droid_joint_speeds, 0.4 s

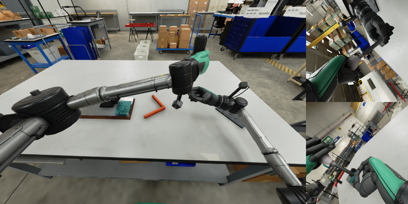R joints 37 33 -12 80 126 -68 10, 568 -149 129, -33 94 7, 94 33 0, 0, tips 17 40 106, 19 51 108, 7 45 63, -10 43 56, -22 42 51. L joints 92 14 -77 102 6 -61 -17, 622 -129 264, 98 16 -11, -15 99 6, 0, tips 16 -62 116, 22 -47 118, 4 -32 116, -10 -37 74, -23 -36 72. Torso joints 150. Base. Head 2 29. Camera 201 2 432, 73 2 -69, 3 -100 -1

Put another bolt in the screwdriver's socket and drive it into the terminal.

[0.00, 0.00, 0.00, 0.00, 0.00, 0.00, 0.00, 1.00, 0.000, 0.000, 0.000, 0.000, 0.000, 0.000, 0.000, 0.000, 0.000, 0.000, 0.000, 0.000, 0.000, 0.000, 0.000, 0.06, 0.25, -0.04, -0.01, 0.36, 0.83, -0.30, 0.99, 0.000, 0.000, 0.000, 0.000, 0.000, 0.000, -0.001, 0.000, 0.000, 0.000, 0.000, 0.000, 0.000, 0.000, 0.000, 0.000, 0.000, 0.000, 0.000, 0.00, 0.00]
